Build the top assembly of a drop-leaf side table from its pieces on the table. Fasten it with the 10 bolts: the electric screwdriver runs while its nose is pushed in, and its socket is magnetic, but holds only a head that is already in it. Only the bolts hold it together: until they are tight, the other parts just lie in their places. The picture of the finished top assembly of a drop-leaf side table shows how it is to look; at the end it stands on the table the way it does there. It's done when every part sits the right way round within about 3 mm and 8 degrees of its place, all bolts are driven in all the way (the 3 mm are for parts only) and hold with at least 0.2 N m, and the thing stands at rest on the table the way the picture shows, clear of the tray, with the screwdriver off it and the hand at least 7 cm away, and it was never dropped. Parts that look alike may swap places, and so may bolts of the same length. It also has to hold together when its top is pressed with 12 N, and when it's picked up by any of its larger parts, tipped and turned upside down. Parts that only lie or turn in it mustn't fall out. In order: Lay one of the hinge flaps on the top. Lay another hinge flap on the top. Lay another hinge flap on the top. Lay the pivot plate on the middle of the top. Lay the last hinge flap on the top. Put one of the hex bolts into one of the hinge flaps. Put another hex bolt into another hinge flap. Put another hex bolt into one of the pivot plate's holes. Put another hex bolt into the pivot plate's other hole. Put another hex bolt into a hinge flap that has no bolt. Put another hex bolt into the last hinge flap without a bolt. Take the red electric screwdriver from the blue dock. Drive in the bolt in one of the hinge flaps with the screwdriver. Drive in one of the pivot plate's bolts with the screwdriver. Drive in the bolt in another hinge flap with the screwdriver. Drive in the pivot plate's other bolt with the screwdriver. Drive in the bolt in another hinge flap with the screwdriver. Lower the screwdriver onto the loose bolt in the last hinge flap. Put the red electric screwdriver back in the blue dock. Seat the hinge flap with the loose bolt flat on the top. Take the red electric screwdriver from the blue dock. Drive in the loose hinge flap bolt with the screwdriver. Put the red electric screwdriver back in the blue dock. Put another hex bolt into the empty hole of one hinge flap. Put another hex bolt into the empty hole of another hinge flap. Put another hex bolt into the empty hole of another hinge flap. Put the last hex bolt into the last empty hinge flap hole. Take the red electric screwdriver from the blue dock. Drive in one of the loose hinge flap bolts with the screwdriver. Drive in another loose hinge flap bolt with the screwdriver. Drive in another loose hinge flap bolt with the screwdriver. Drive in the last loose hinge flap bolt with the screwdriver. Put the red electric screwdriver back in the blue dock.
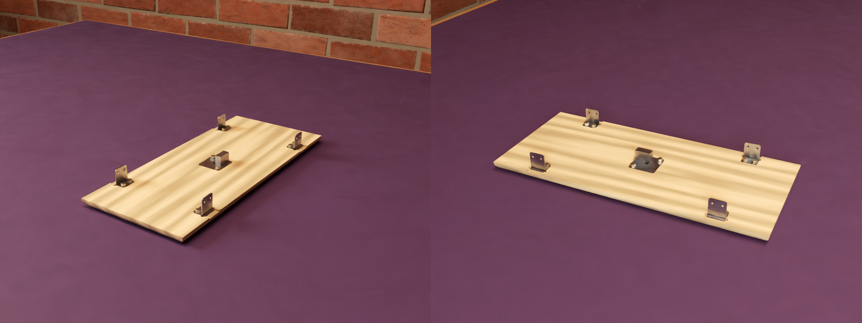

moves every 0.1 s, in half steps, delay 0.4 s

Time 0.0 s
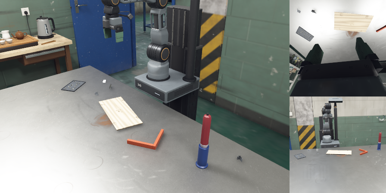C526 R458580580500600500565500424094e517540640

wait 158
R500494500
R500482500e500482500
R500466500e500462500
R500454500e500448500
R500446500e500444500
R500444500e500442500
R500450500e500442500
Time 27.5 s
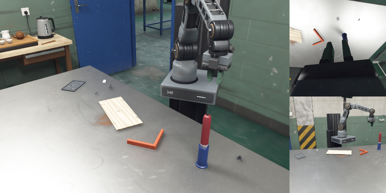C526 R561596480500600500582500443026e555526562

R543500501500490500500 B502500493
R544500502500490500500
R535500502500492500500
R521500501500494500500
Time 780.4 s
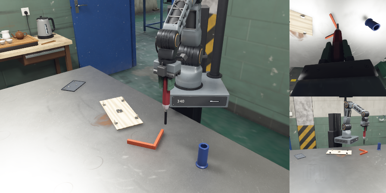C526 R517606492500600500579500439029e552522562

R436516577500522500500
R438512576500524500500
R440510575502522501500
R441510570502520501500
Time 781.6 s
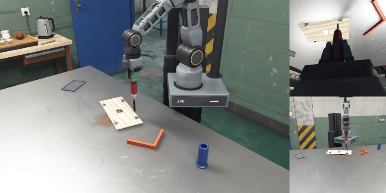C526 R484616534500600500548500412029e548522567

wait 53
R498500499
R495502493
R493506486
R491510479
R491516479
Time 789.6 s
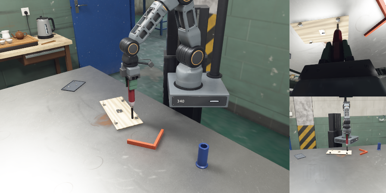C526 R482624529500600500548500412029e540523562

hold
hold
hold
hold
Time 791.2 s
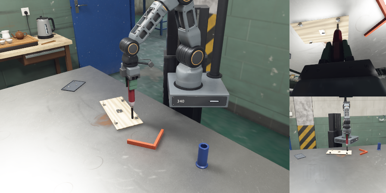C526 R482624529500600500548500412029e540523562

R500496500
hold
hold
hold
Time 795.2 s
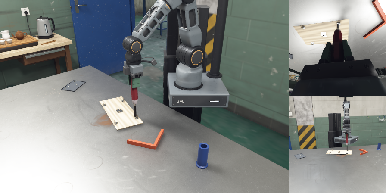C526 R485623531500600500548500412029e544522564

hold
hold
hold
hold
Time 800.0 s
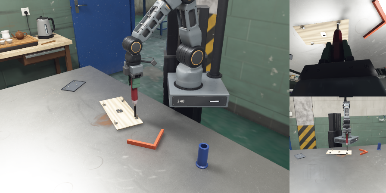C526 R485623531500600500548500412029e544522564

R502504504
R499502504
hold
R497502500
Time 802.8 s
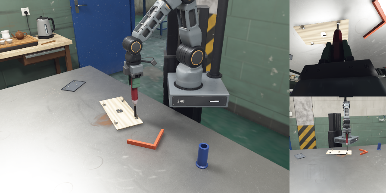C526 R485623531501600499548499412029e544522564

R500502500
R500500500
R499500502
R499500504
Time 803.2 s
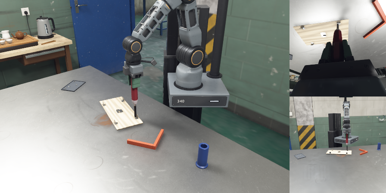C526 R485623531501600499548499412029e544522564

R497502503
R496502502
R496502499
hold
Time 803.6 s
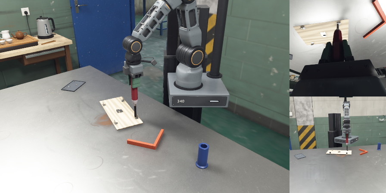C526 R485623531501600499548499412029e544522565

R500502497
R503502497
R504502498
R506502500
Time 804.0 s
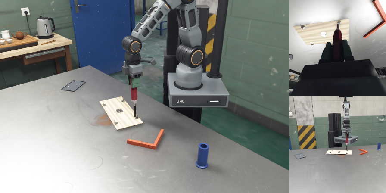C526 R485623531501600500548499412029e544522564

hold
R500502503
hold
R497500503
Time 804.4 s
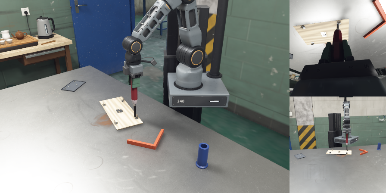C526 R485623531500600500548500412029e544522564

R497500500
hold
R500502497
hold
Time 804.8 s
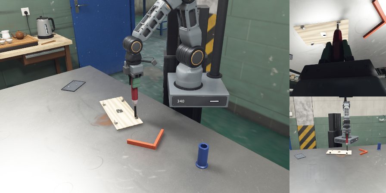C526 R486623531500600499548499412029e544522565

R500502500
hold
R502504501
hold
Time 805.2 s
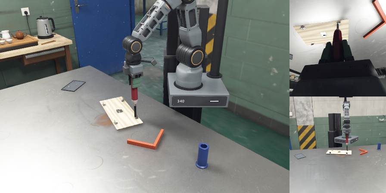C526 R485623531501600500548500412029e544522564

R499504502
R499504502
hold
hold
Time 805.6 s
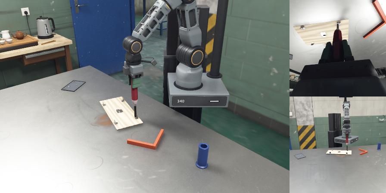C526 R486623531500600500548500412029e544522564

hold
hold
hold
hold
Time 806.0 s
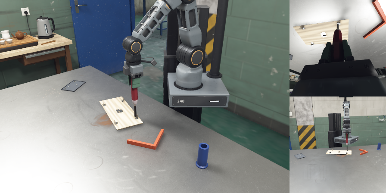C526 R485623531501600500548499412029e544522564

hold
hold
R499500502
hold
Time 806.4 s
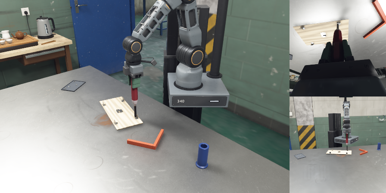C526 R485623531501600499548499412029e544522564

R500500500
R502500501
R500500503
R499500504
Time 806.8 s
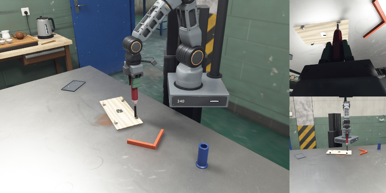C526 R485623531501600499548499412029e544522565

R496502502
R493502499
R494502498
R498502496
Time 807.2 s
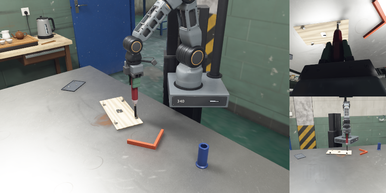C526 R486623531501600499548499412029e544522565

hold
R503502497
R504502498
R506502500
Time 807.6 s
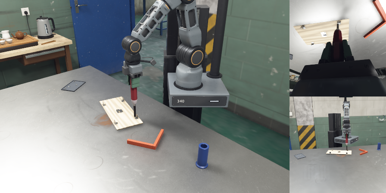C526 R485623531501600500548500412029e543522564

R503502503
R499502504
R496502502
R496502499
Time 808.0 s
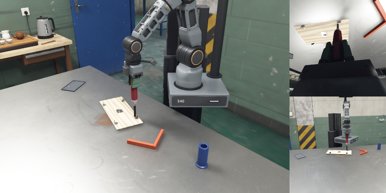C526 R486623531500600500548500412029e544522564

hold
hold
R499504502
hold
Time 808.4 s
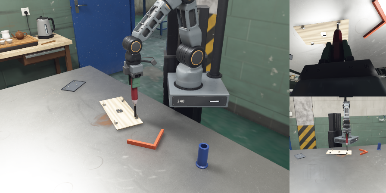C526 R485623531501600500548499412029e544522564

R502506501
hold
hold
hold
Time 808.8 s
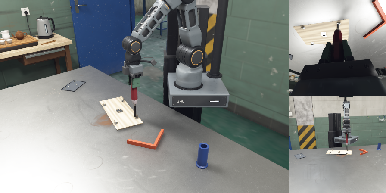C526 R485623531501600500548499412029e544522564

hold
hold
hold
hold
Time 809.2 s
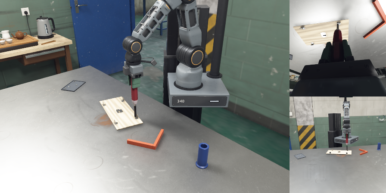C526 R485623531501600499548499412029e544522564

hold
hold
hold
hold
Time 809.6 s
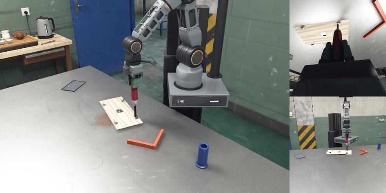C526 R485623531501600499548499412029e544522564

R500502500
R501500498
R503502497
hold
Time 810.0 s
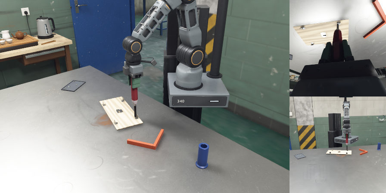C526 R485623531501600499548499412029e544522564

hold
R499502502
R497502503
R497502503
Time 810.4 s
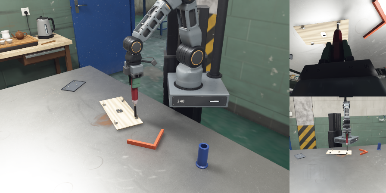C526 R486623531501600500548500412029e544522564

R496502502
R496502499
hold
R498502499
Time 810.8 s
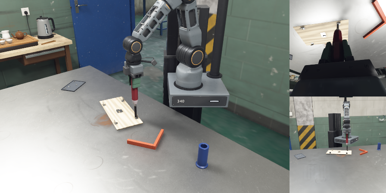C526 R486623531501600499548499412029e544522565

R500502497
R503502497
R503502500
hold
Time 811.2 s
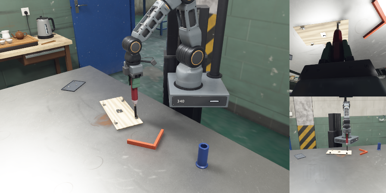C526 R485623531501600500548499412029e544522564

hold
R497502500
hold
hold
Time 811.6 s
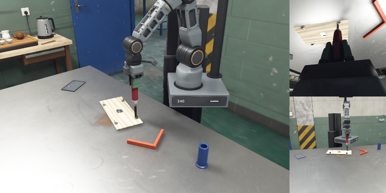C526 R486623531500600500548500412029e544522564

hold
hold
R500504500
hold
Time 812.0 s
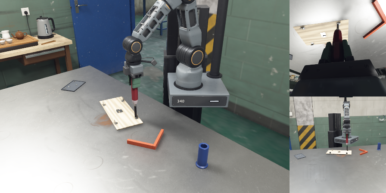C526 R486623531501600500548499412029e544522564

hold
hold
hold
hold
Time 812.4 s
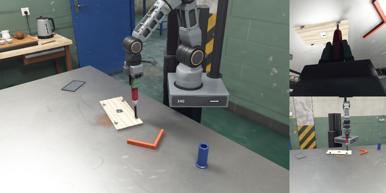C526 R486623531501600500548499412029e544522564

hold
hold
hold
hold
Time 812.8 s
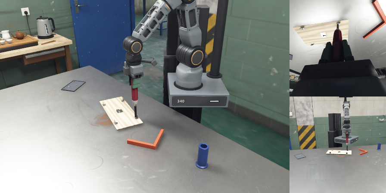C526 R486623531501600500548499412029e544522564

hold
hold
R500496500
R499486502
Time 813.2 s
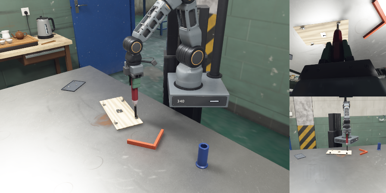C526 R486623531501600500548499412029e544522564

R499472502
R496464505500502500500
R489472509
R487486512
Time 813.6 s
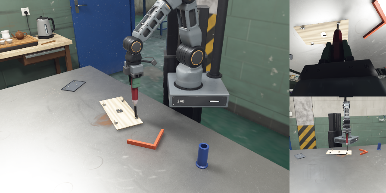C526 R486623531500600500548500412029e544522565

R491494508
hold
hold
hold
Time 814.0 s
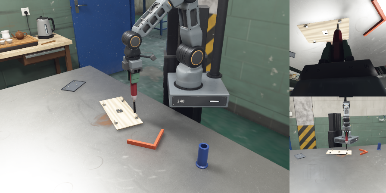C526 R484617533500600500547500412029e547522566

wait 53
R501498498
R503500497
R506506492
R510512488
R510514488
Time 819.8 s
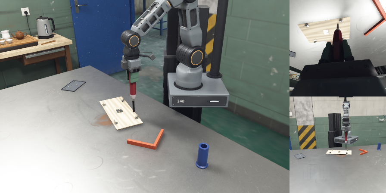C526 R483617533500600500547500412029e547522566

R507516495
R503512500
R500508500
hold
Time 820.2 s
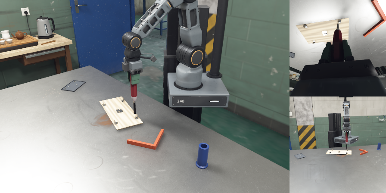C526 R485619531500600500547500412029e546522566

R500500500
hold
hold
hold
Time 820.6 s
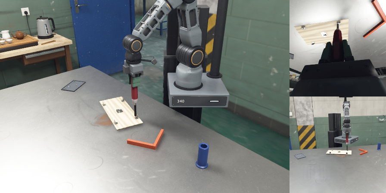C526 R486622531500600500547500412029e545522565

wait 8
R502500501
R502502501
R500502500
R500502500
R501502498
R501504498
R500504500
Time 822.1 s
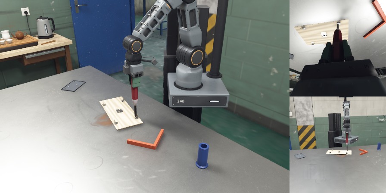C526 R486622531500600500547500412029e545522565

R500498500
hold
R500496500
hold
